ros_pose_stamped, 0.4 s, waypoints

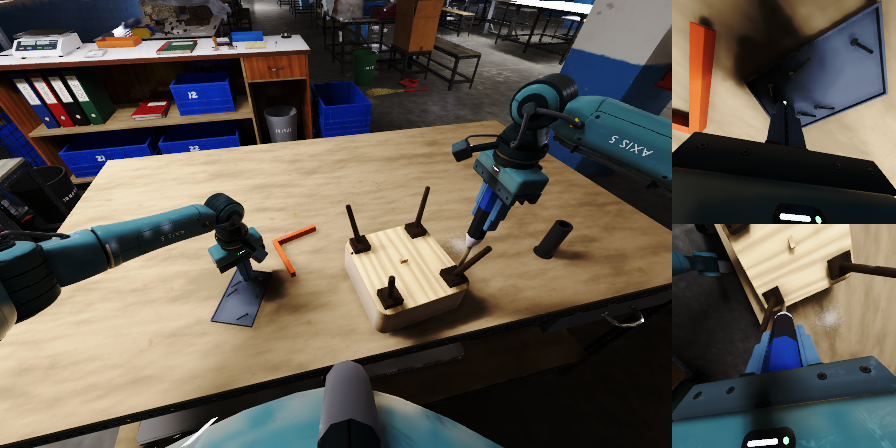R 508 -261 241, 0 0 -100, 98 18 0, 32. L 526 241 15, 0 0 -100, -68 74 0, 2. Base. Head 2 43. Camera 111 3 585, 73 3 -68, 4 -100 0
right_pose: {position: {x: 0.5079, y: -0.2606, z: 0.2412}, orientation: {x: 0.641, y: 0.768, z: 0.003, w: 0.000}}
right_gripper: {position: 0.0318}
left_pose: {position: {x: 0.5261, y: 0.2414, z: 0.0154}, orientation: {x: 0.362, y: -0.932, z: 0.001, w: 0.000}}
left_gripper: {position: 0.0019}
base: {forward: 0.0000, left: 0.0000, turn_left: 0.000}
head: {pan: 0.036, tilt: 0.752}

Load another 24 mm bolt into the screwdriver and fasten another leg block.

right_pose: {position: {x: 0.5078, y: -0.2612, z: 0.2363}, orientation: {x: 0.637, y: 0.770, z: 0.002, w: -0.006}}
right_gripper: {position: 0.0003}
left_pose: {position: {x: 0.5264, y: 0.2414, z: 0.0167}, orientation: {x: 0.363, y: -0.932, z: 0.001, w: 0.000}}
left_gripper: {position: 0.0036}
base: {forward: 0.0000, left: -0.0001, turn_left: 0.000}
head: {pan: 0.039, tilt: 0.752}
